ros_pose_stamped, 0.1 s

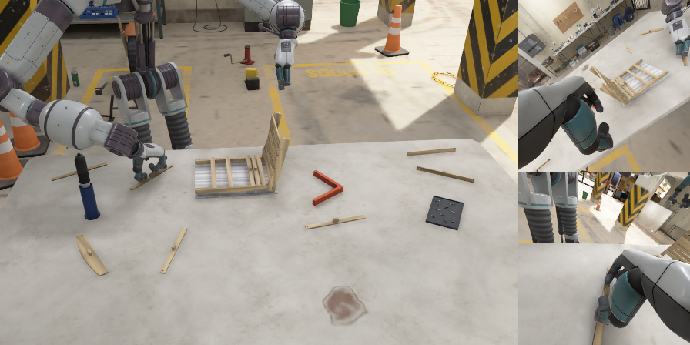R 375 -253 7, -13 2 -99, -16 99 4, 17, tips 24 32 133, 26 85 136, 9 54 93. L 482 253 235, 0 0 -100, -77 64 0, 15, tips 24 -33 133, 26 -82 135, 9 -55 93. Base. Camera 1740 -897 966, -65 54 -54, 64 77 0
right_pose: {position: {x: 0.3751, y: -0.2530, z: 0.0068}, orientation: {x: 0.081, y: -0.995, z: -0.016, w: 0.064}}
right_gripper: {position: 0.0171}
right_thumb: {thumb_x: 0.0241, thumb_y: 0.0321, thumb_z: 0.1333}
right_index: {index_x: 0.0259, index_y: 0.0848, index_z: 0.1356}
right_middle: {middle_x: 0.0088, middle_y: 0.0543, middle_z: 0.0931}
left_pose: {position: {x: 0.4816, y: 0.2532, z: 0.2355}, orientation: {x: -0.425, y: 0.905, z: 0.000, w: 0.001}}
left_gripper: {position: 0.0147}
left_thumb: {thumb_x: 0.0242, thumb_y: -0.0333, thumb_z: 0.1330}
left_index: {index_x: 0.0259, index_y: -0.0823, index_z: 0.1349}
left_middle: {middle_x: 0.0087, middle_y: -0.0546, middle_z: 0.0929}
base: {forward: 0.0000, left: 0.0000, turn_left: 0.000}

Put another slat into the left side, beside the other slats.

right_pose: {position: {x: 0.3806, y: -0.2518, z: 0.0114}, orientation: {x: 0.081, y: -0.995, z: -0.016, w: 0.064}}
right_gripper: {position: 0.0172}
right_thumb: {thumb_x: 0.0242, thumb_y: 0.0319, thumb_z: 0.1333}
right_middle: {middle_x: 0.0088, middle_y: 0.0543, middle_z: 0.0932}
left_pose: {position: {x: 0.4815, y: 0.2531, z: 0.2355}, orientation: {x: -0.425, y: 0.905, z: 0.000, w: 0.000}}
left_thumb: {thumb_x: 0.0241, thumb_y: -0.0335, thumb_z: 0.1330}
left_middle: {middle_x: 0.0087, middle_y: -0.0546, middle_z: 0.0930}
